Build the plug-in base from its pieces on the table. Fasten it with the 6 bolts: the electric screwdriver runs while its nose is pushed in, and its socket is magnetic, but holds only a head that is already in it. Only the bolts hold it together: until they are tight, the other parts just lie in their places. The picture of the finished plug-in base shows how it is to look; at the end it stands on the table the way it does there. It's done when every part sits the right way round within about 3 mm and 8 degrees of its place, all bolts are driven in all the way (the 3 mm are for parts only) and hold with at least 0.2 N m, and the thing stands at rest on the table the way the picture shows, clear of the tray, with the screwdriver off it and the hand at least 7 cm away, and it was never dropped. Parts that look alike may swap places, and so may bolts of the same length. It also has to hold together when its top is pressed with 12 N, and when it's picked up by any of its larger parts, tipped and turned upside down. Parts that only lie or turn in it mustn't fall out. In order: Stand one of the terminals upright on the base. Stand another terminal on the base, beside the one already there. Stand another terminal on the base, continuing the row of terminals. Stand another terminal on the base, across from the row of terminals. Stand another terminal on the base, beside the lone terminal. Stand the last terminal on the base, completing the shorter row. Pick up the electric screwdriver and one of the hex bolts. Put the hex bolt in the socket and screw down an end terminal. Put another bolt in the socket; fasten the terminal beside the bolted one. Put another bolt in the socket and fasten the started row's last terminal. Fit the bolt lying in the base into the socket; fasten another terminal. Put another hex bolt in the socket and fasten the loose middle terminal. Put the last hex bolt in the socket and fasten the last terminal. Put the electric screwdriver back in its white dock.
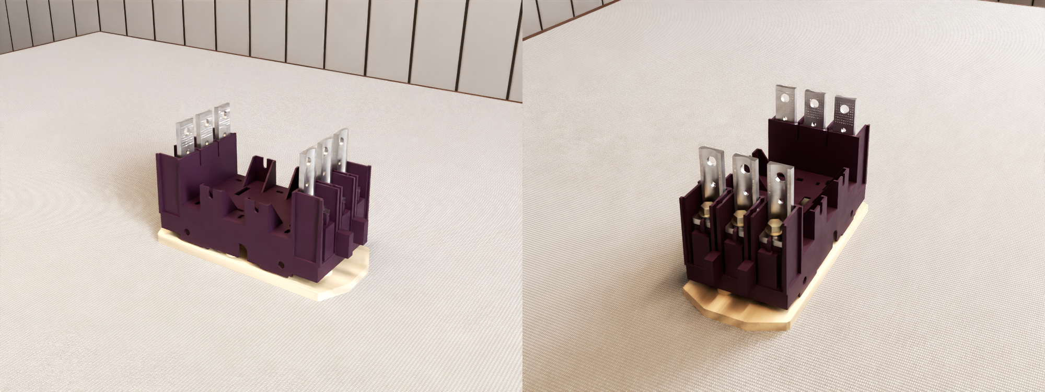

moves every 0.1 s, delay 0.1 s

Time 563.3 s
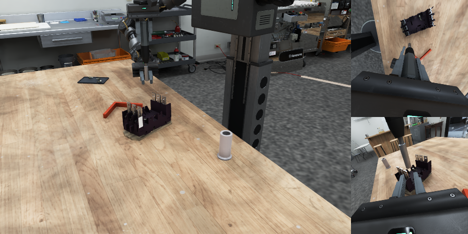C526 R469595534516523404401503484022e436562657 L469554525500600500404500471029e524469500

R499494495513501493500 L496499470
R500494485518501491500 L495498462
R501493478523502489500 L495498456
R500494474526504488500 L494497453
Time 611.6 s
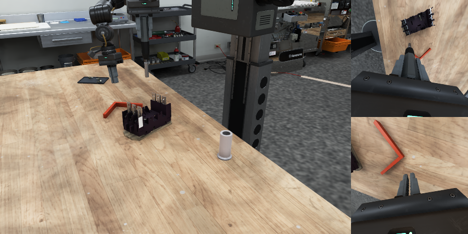C526 R426610573513598485419520556006e421523643 L469550527500600500404500471029e525466502

R471502544503502502500
R472503544503502502503
R472503544503501502500
R473503544503501502500
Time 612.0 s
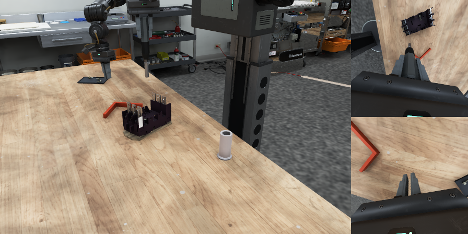C526 R413611592510599489420515558008e421521656 L469550527500600500404500471029e525466502

R473503545503502503500
R473503544503501503500
R473502544503501502500e504493520
R473502543503502502503
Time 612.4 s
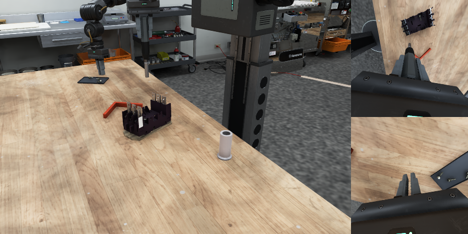C526 R401612611507599493421510560008e423520667 L469550527500600500404500471029e525466502

R474502543503502503500
R475503544503501503500
R473502545503501502500
R473504543502501502500
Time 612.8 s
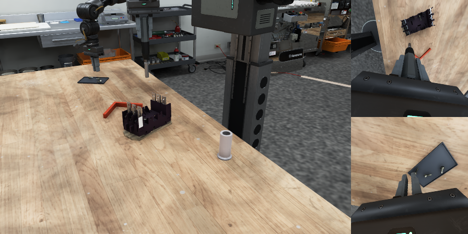C526 R390613630504600496422505562011e425518673 L469550527500600500404500471029e525465502

R475507538502501502500
R479509534502501502504
R484510526502501502500
R489511518
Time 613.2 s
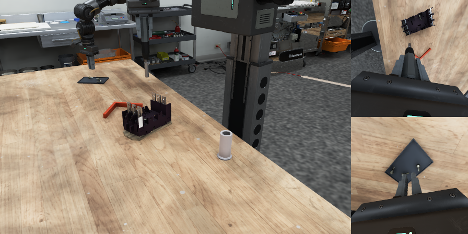C526 R380617645502600499423502563011e426520675 L469550527500600500404500471029e525465502

R494510509
R498508504501500501497
hold
hold
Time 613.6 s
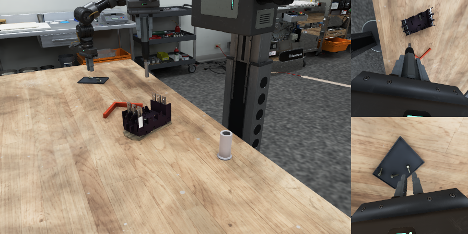C526 R378621649500600500423500563015e426522674 L469550527500600500404500471029e525465502

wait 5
R501500500
hold
hold
hold
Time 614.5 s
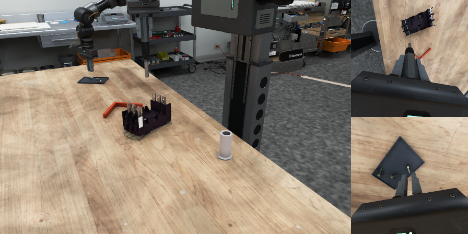C526 R378621649500600500423500563012e426522674 L469550527500600500404500471029e525465502

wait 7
R500501500
R500503500
R501507499
R501510499
R501512500
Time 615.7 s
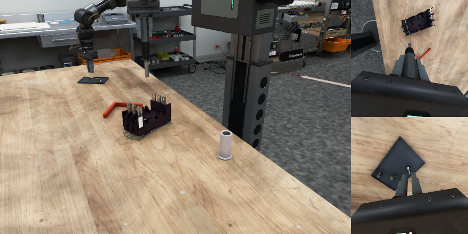C526 R378624649500600500423500563012e425524673 L469550527500600500404500471029e525465502

R501513500
R501512500
R500510500
R500507500
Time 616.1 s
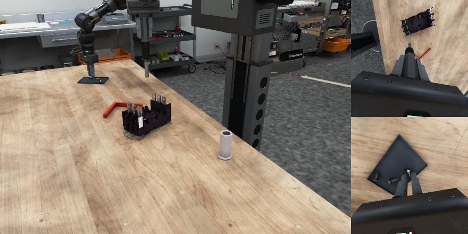C526 R378629649500600500423500563012e425527671 L469550527500600500404500471029e525465502

R500504500
R500502500
hold
hold
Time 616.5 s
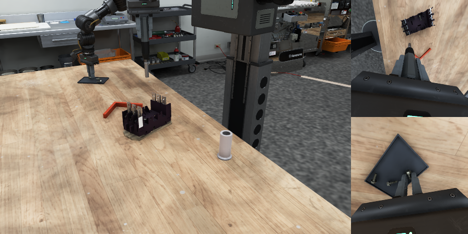C526 R378630649500600500423500563012e425528670 L469550527500600500404500471029e525465502

R500500500500500500488
hold
hold
hold
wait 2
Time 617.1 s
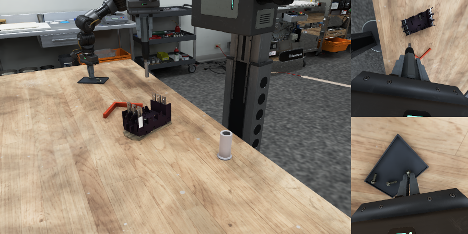C526 R378630649500600500423500563005e425528670 L469550527500600500404500471029e525465502

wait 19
R501499500
R501496500
R501492499
R504488495498500500500
R508486491497498499500
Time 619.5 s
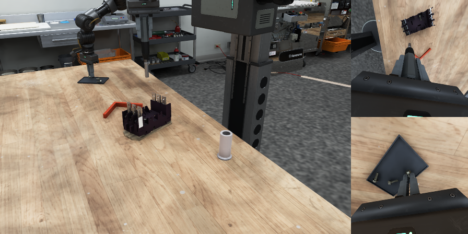C526 R379627648500600499423500563005e426526672 L469550527500600500404500471029e525465502

R514484484494497499500
R519485476492495499500
R526487469489493499500
R530489463487492498500
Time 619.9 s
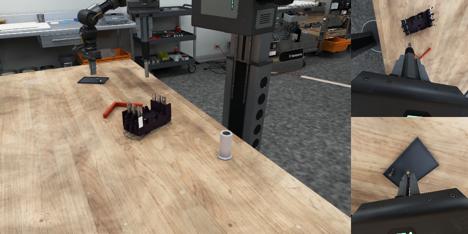C526 R386621638502599489418508557005e428523679 L469550527500600500404500471029e525465502

R532491461486492498500
R532493460486492499500
R532493459485492500500
R532492459485492500500
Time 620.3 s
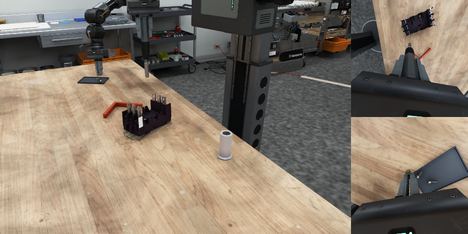C526 R399618621505595470412519544005e430523685 L469550527500600500404500471029e525465502

R532490459485492501500
R532490459485492501500e503502505
R533490459485492501500
R533490459484492502500
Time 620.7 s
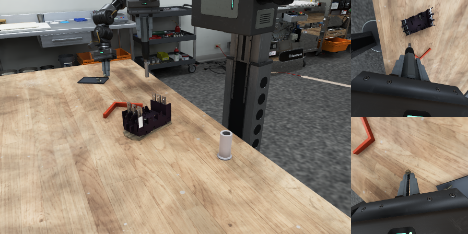C526 R413614604508587451408525529005e432524687 L469550527500600500404500471029e524465502

R533491459484493502500
R534491458485493503500
R534490457485493503500
R534490457485493503500e498513490
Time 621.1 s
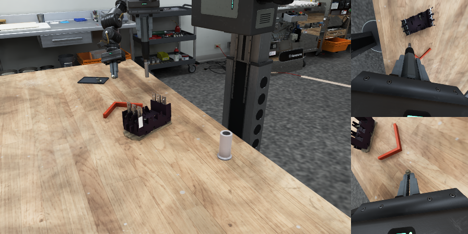C526 R427610586511575435404526513005e432529686 L469550527500600500404500471029e524465502

R534490457484494504500
R534490458484495504500
R534490459484495504500
R533489459485495505500
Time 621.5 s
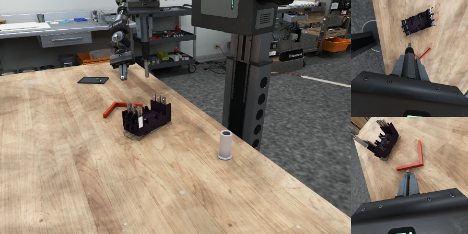C526 R441606568513559421402522500005e431537680 L469550527500600500404500471029e525465502

R533488458484495505500e499523477
R533487459484496505500
R532488461485496506500
R532489463485497506500
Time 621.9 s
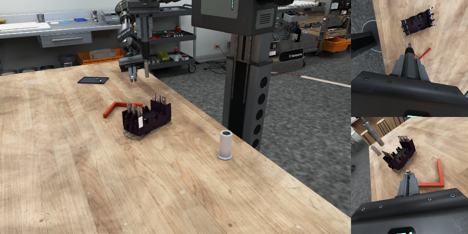C526 R455601551515542410401513489005e432547670 L469550527500600500404500471029e525465502

R531490463485497505500
R527491464487498505500
R522494466489499504500
R517497469492499503500
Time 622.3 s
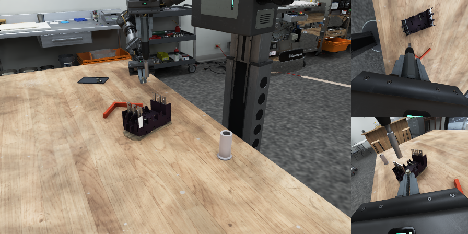C526 R466597535516525404401503484005e436560658 L469550527500600500404500471029e525465502

R511499475495499502500
R508499480e502506479
R505501487
R502501492
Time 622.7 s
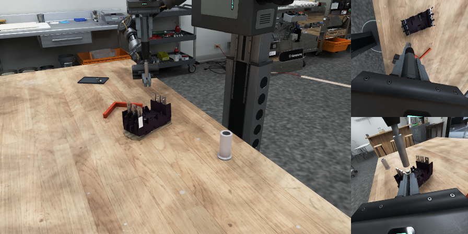C526 R470597526516521404401501483005e437563650 L469550527500600500404500471029e525465502

hold
hold
hold
hold
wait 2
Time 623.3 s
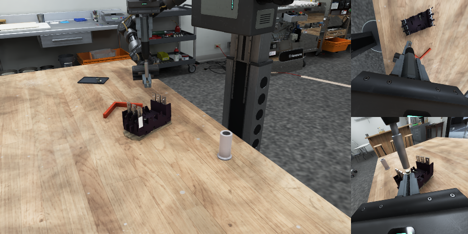C526 R470597526516521404401501483005e437564649 L469550527500600500404500471029e525465502

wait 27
L501500498
L502502495
L502503495
L502504498
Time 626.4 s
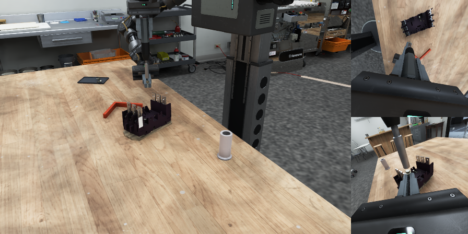C526 R470597526516521404401501483005e437564649 L470551526500600500404500471029e525466501

L501505500
L501506501
L500506501
L500507500
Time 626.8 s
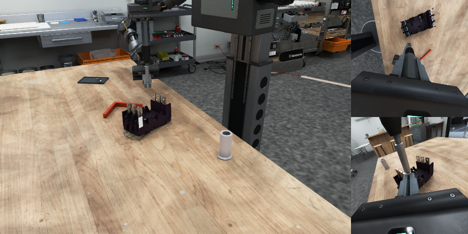C526 R470598526516521404401501484005e437564649 L470554526500600500404500471029e524468500

R500498499499500500500 L501507500
hold
hold
hold
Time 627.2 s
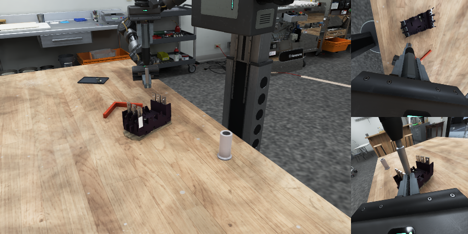C526 R470598525516521404401501483005e437564649 L470556526500600499404500471029e524469500

hold
hold
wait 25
R501498500499500500517
hold
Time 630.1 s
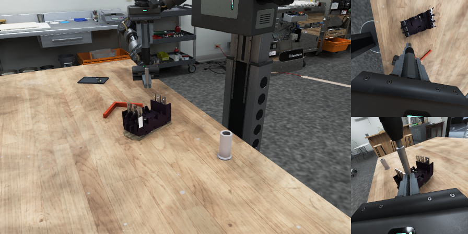C526 R470597525516521404401500484008e437564649 L470556526500600499404500471029e524469500

hold
hold
hold
R500501504
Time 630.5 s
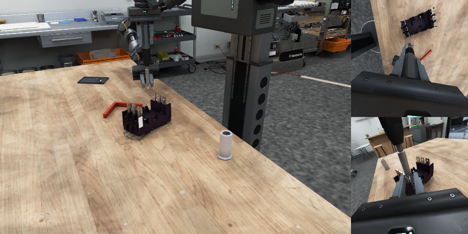C526 R470597525516520403401501483022e437564649 L470556526500600500404500471029e524469500

R499499509 L500498500
R498498515
R497497519501500500478 L500499499
R497496518503500499500 L499499493
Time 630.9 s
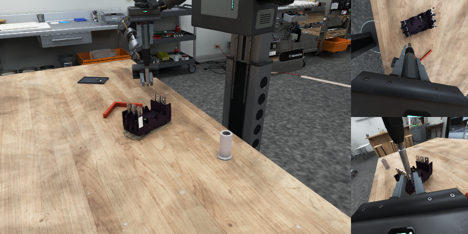C526 R469596531516521404401501484022e437562654 L470556526500600500404500471029e524469500

R497494514505500497500 L498498486
R498494504509501495500 L498497478
R500495493514501492500 L497497470
R501494482519502490500 L494496462
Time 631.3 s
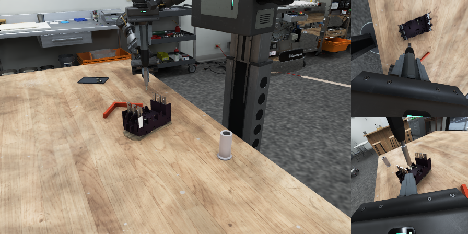C526 R468594533517532407402510485000e433556655 L469556517500600500404500471029e526469497

R500493475524503488500 L492495455
R500495473526504488500 L492494451
R499499473528505488500e488455436 L492494450
R500505474528507488500 L493495455
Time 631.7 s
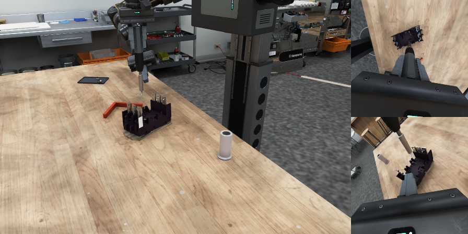C526 R468593522521559422405531498000e426541632 L465554497501600500404501471029e527470494

R499510474529508489500 L493496460499500501500
R499517476529509490500 L495499468
R498520476528510492500 L496502476
R500523478526510493500 L498507486
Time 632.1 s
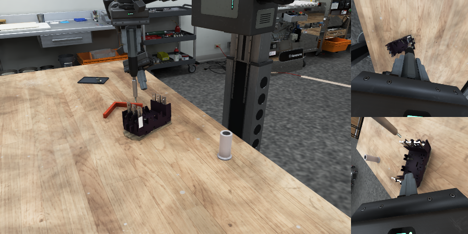C526 R467599511523583449412540525000e432530604 L463554483500600500404500471029e525473494

R502523480522508495500 L500510495
R503523484517507497500 L502514501
R504522487512505498500 L502517503
R505522491507503499500 L502518503
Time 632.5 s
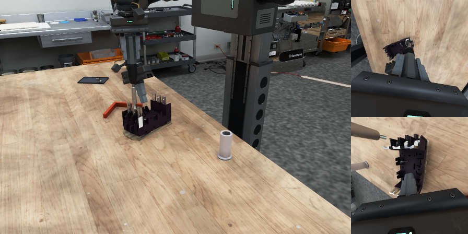C526 R469609504525592470418537544000e445529584 L463561482500600499404500471029e525477492

R504521494 L501516502
R503518495 L501513502
R503515496500500501500 L500508502
R503511498 L501504501
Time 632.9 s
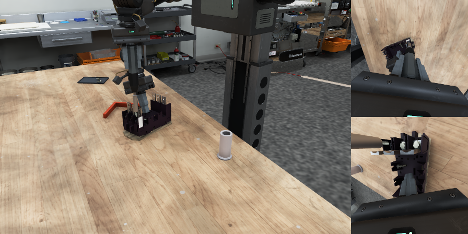C526 R470617501525593472418535546000e451533579 L463567482500600499404500472029e524481490

R503507498 L502503501
hold
R500501500
hold
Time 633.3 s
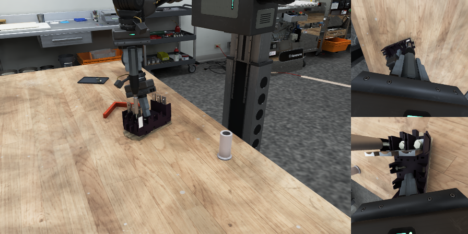C526 R471619501524593472418535546000e452534578 L464568482500600500404500471029e525481490

L500499500
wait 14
L501499501
L502501502e502497500
L503502503
hold
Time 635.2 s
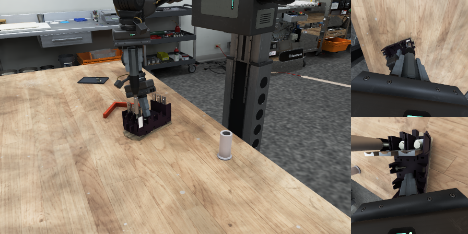C526 R471619501524593472418535546000e452534579 L464569483500600499404500471029e525481490

L501501501
L501502500
L500503500
L500503500
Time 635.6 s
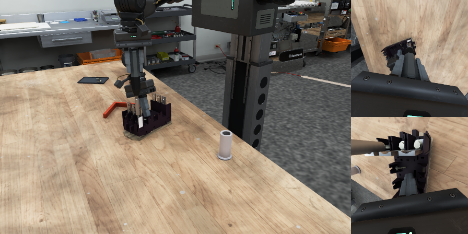C526 R471619501524593472418535546000e452534579 L465570483500600500404500471029e525481489

R500500500 L500499500
hold
R500500500 L500499500
hold
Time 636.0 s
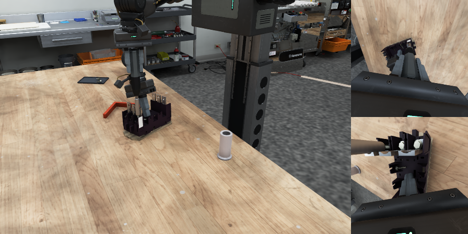C526 R471619501524593472418535546000e452534578 L464570483500600500404500471029e525481489

hold
hold
hold
hold
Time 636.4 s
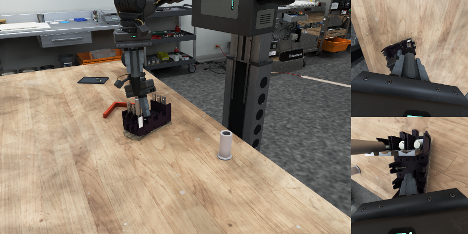C526 R471619501524593472418535546000e452534578 L465570483500600500404500471029e525481489

hold
L499500500
hold
L498501500
hold
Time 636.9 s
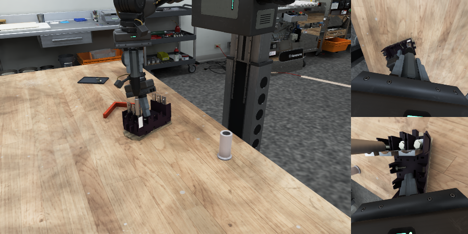C526 R471619501524593472418535546000e452534578 L464570483500600500404500471029e525482490

L499500501
hold
hold
L501499499
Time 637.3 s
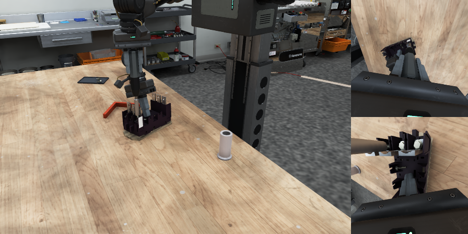C526 R471619501524593472418535546000e452534578 L464570483500600500404500471029e525482490

L502499500
L502499500
L501499500
L500500500
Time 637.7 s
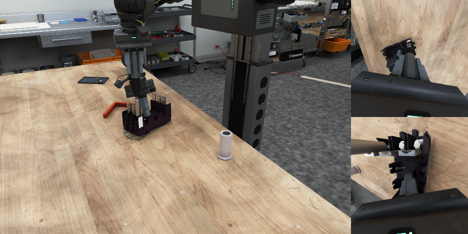C526 R471619501524593472418535546000e452534578 L464570483500600500404499471029e525482489

hold
hold
hold
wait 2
Le499518493
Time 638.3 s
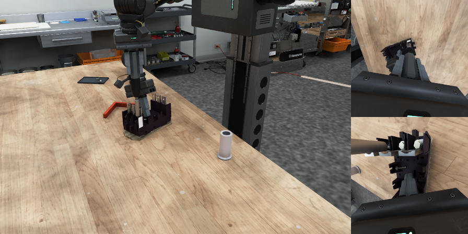C526 R471619501524593472418535546000e452534578 L464571483500600500404500471029e525482489

hold
R500503500 L501503500
R500505500 L501505500
R500506500 L501506501
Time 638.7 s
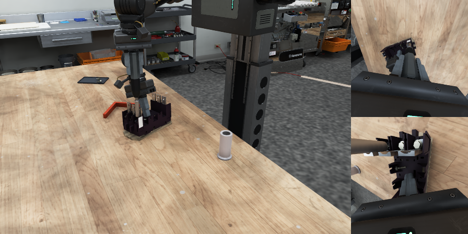C526 R471619501524593472418535546000e452534578 L464572483500600499404499471029e525488487

R500506500 L500506500
R500507500 L500506499
L500507499
R500507500 L500508500
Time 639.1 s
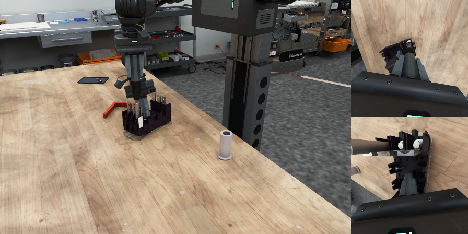C526 R471620501524593472418535546000e452535578 L465574483499600499404499471029e525489486

R500508500
L500506499
R500509500 L500507499
L500507499
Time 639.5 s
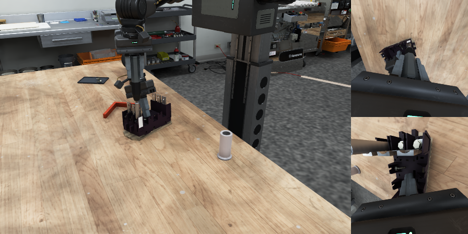C526 R471620501524593471418535546000e452535578 L465574483499600499404499471029e525489486

L500507499
L500508499
hold
R500508500 L500508499
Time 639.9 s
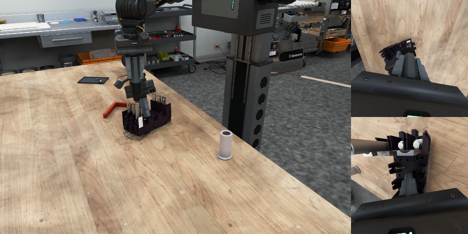C526 R471620501524593471418535546000e452535578 L465575483499600499404499471029e525490486

hold
R500509500 L500508499
hold
hold
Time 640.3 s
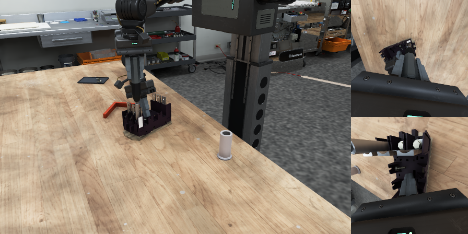C526 R471620501524593471418535546000e452535578 L465575483499600499404499471029e525490486

L500508499
hold
L500508499
L500508499
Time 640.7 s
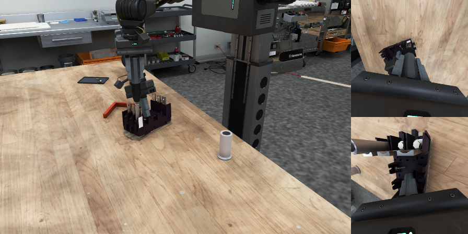C526 R471620501524593471418535546000e452535578 L465575483499600499404499471029e525490486

hold
L500508499
L500508499
hold
